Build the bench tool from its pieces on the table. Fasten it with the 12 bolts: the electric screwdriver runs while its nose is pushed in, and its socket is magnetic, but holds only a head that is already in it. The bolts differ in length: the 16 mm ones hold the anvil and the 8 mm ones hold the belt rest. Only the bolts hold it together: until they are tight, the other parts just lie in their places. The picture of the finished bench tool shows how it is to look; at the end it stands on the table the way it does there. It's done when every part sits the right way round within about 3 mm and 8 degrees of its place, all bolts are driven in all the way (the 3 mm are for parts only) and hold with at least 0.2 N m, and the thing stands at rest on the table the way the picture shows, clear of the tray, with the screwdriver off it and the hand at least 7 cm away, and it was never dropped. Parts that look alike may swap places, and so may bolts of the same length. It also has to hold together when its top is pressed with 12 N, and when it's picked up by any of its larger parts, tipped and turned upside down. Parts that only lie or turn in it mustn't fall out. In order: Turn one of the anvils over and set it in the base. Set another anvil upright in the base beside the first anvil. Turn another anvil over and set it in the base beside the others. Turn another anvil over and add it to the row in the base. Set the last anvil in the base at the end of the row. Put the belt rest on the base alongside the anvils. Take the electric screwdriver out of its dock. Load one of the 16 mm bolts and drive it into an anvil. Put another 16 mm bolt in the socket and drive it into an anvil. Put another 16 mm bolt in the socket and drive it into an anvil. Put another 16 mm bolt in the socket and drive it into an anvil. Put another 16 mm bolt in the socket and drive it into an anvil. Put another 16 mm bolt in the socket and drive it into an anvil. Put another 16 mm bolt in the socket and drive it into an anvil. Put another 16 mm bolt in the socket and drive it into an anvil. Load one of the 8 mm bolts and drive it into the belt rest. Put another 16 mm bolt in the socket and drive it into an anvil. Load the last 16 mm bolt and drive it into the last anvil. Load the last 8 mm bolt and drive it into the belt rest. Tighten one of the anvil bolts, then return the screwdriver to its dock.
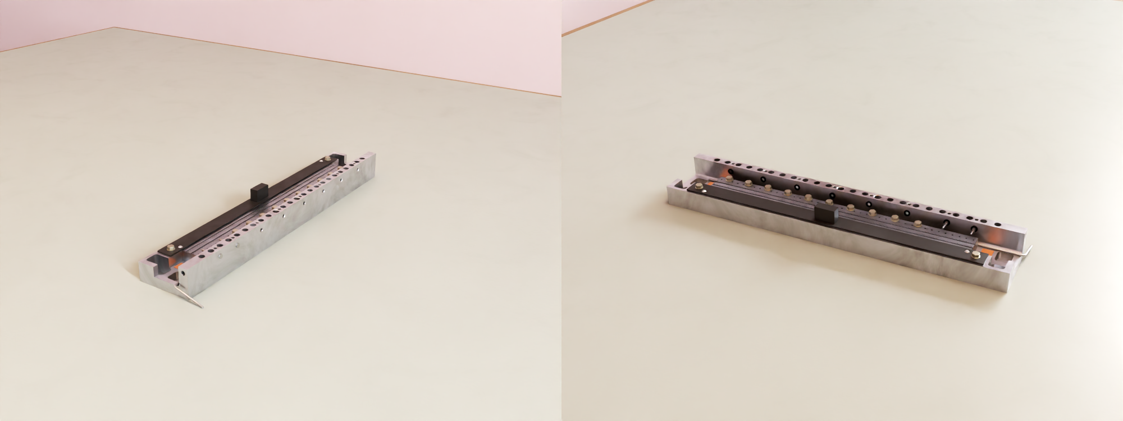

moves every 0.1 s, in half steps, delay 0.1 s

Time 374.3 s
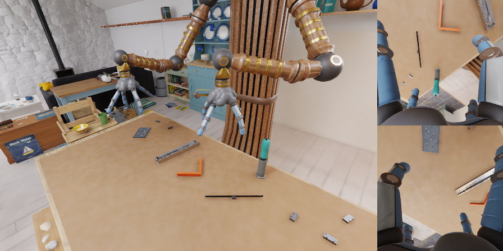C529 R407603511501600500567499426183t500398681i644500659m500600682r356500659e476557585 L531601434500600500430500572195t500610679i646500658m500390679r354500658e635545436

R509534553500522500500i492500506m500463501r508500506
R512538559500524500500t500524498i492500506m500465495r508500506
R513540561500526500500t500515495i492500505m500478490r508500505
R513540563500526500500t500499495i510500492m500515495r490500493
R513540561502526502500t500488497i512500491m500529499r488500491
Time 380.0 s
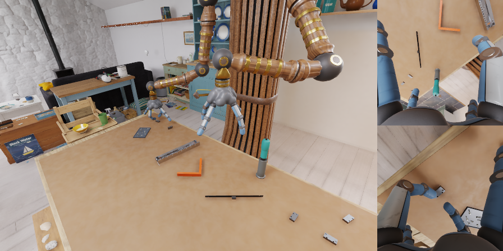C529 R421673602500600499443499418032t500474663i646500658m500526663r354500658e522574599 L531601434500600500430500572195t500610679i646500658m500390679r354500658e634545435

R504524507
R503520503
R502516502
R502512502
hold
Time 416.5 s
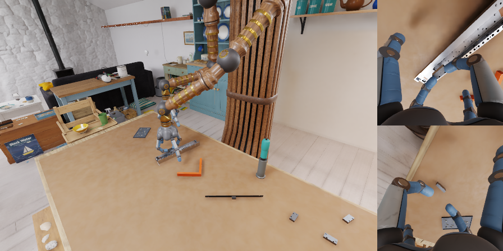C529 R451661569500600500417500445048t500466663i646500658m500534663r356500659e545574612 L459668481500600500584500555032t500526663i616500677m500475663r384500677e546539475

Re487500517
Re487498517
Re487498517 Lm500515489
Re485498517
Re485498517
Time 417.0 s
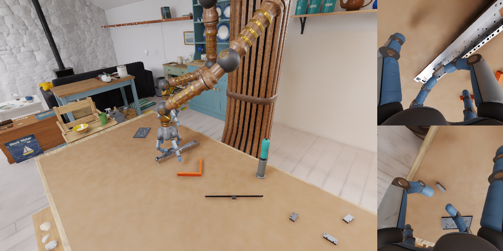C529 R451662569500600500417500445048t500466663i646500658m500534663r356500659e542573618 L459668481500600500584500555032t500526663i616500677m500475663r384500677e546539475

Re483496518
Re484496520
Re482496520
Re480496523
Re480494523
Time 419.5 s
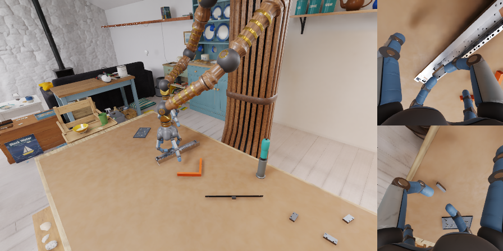C529 R451662569500600500417500445048t500466663i646500658m500534663r356500659e501554653 L459668481500600500584500555032t500527664i616500677m500475663r384500677e546539474

Re449470509
Re450472506
hold
hold
hold
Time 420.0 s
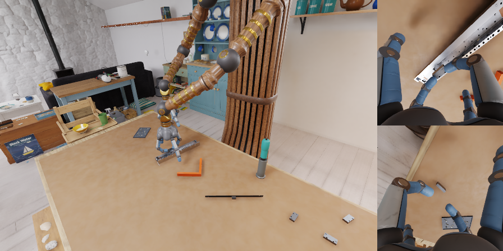C529 R451662569500600500417500445048t500466663i646500658m500534663r356500659e489547656 L459668481500600500584500555032t500527664i616500677m500475663r384500677e546539474

hold
hold
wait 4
Le498502498
L504494501e500508492
Re489508504 Le501514487
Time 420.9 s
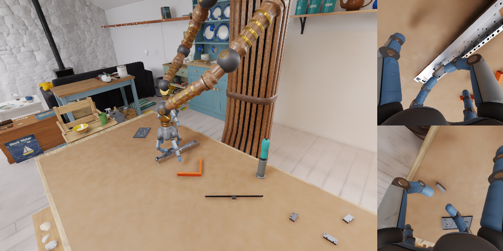C529 R451662569500600500417500445048t500466663i646500658m500534663r356500659e489547656 L459668481499600500584501555032t500527664i616500677m500475663r384500677e546539474

R502496500e489510506 L504496499e503516487
Re493516506 Le503520483
Re495520507 Le504522481
Re493522508 Le504524481
Re494524509 Le504526479
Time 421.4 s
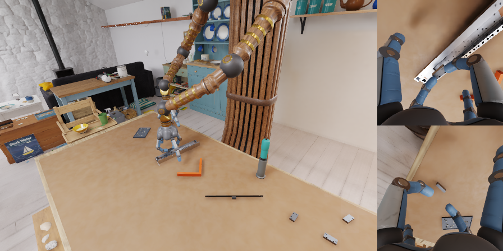C529 R451661569500600500417500445048t500466663i646500658m500534663r356500659e488550658 L459668481499600500584501555032t500527664i616500677m500475663r384500677e549545467

Re494526509 Le504528479
Re494528509 Le504530479
Re492530510 Le504532479
Re492532510 Le502532479
Re491532508 Le502532481
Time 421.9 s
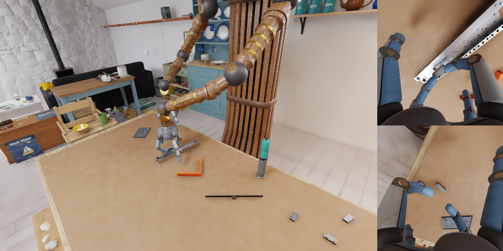C529 R451661569500600500417500445048t500466663i646500658m500534663r356500659e487557662 L459668481499600500584501555032t500527664i616500677m500475663r384500677e552553460

Re491532508 Le501532484
Re491532508 Le500532482
Re491534508 Le499532484
Re491534506 Le499532484
Re491532506 Le497530486
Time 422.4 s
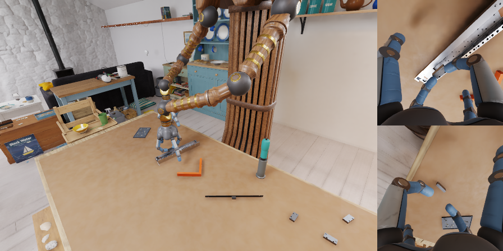C529 R451661569500600500417500445048t500466663i646500658m500534663r356500659e486566665 L459668481499600500584501555032t500527664i616500677m500475663r384500677e554562453

Re491532506 Le498528488
Re491530504 Le496528489
Re491530504 Le496526491
Re492528502 Le494524491
Re492526502 Le494522493
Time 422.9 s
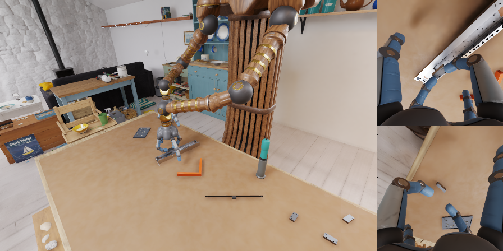C529 R451661569500600500417500445048t500466663i646500658m500534663r356500659e484574667 L459668481499600500584501555032t500527664i616500677m500475663r384500677e556571448

R502500502e492522502 Le495518495
Re492520500 Le493516495
L502500500
Re494514499 Le494512499
hold
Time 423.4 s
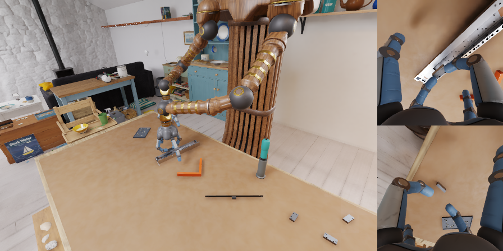C529 R451661569500600500417500445048t500466663i646500658m500534663r356500659e483579668 L459668481499600500584501555032t500527664i616500677m500475663r384500677e556576446

L504500501
hold
hold
hold
hold
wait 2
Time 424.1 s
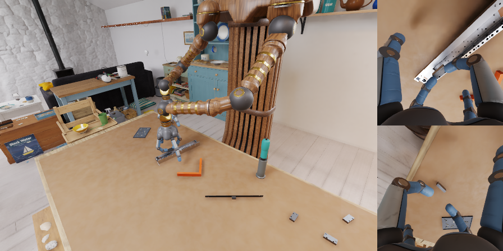C529 R451661569500600500417500445048t500466663i646500658m500534663r356500659e483580668 L459668481499600500584500555032t500527664i616500677m500475663r384500677e556577445

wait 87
L502504500500502498500
L502516500
L502520500
L502520500500500500500
L502516500
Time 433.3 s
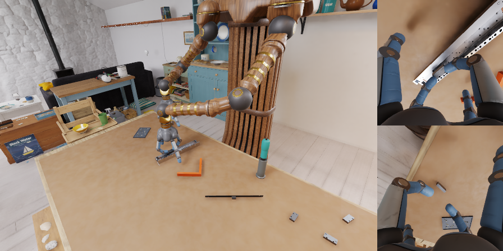C529 R451662569500600500417500445048t500466663i646500658m500534663r356500659e483580668 L459671481501600500584499554032t500527664i616500677m500475663r384500677e555578447

L502512498
L502506498
L500502500
L498502502
hold
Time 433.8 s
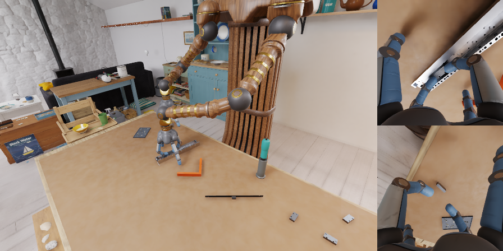C529 R451661569500600500417500445048t500466663i646500658m500534663r356500659e483580668 L459675480501600500584499554032t500527664i616500677m500475663r384500677e554579449

L500500502m500515490
L500502502
L500502500
hold
hold
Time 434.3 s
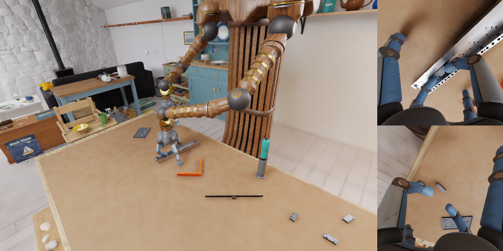C529 R451661569500600500417500445048t500466663i646500658m500534663r356500659e483580668 L458675480501600500584499554032t500527664i616500677m500475663r384500677e554579449

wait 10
Lm500514491
Lt500495497m500507496
Lt500501500m500501500
Lm500499500
Lt500502500m500498500
Lt500503500m500496500
Lt500504500m500495500
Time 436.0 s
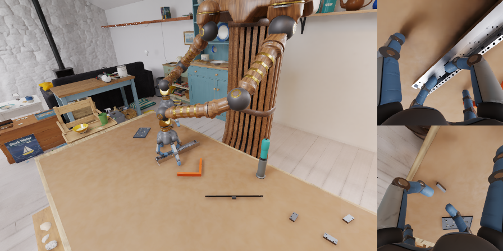C529 R451662569500600500417500445048t500466663i646500658m500534663r356500659e483580668 L458676480501600500584499554034t500528664i616500677m500475663r384500677e554579449

Lt500507500i514500493m500493500r486500493
Lt500504499i520500489r483500491
Lt500501499i523500486r483500490
Li515500489r484500489
Li510500492r486500490
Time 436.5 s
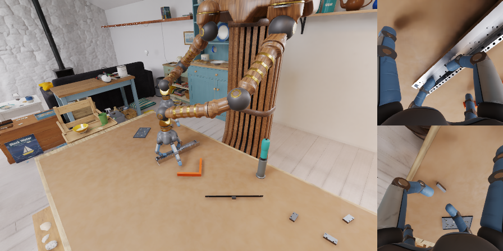C529 R451661569500600500417500445048t500466663i646500658m500534663r356500659e483580668 L458675480501600500584499554047t500534663i634500667m500467663r369500669e554579449

L502498502i505500496r490500492
L502492502i505500496
L504482499i504500496r498500498
L504470499i502500498r496500496
L502458500i503500497e493482487
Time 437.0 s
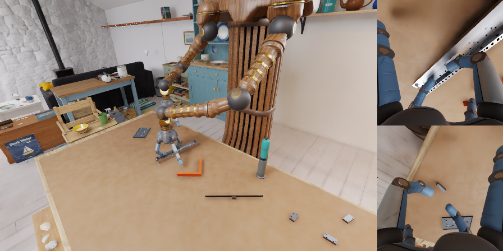C529 R451662569500600500417500445048t500466663i646500658m500534663r356500659e483580668 L458674481501600500584500554047t500533663i644500659m500467663r357500661e554578449

L500456502
L502462500
L504476499r497500497
hold
hold
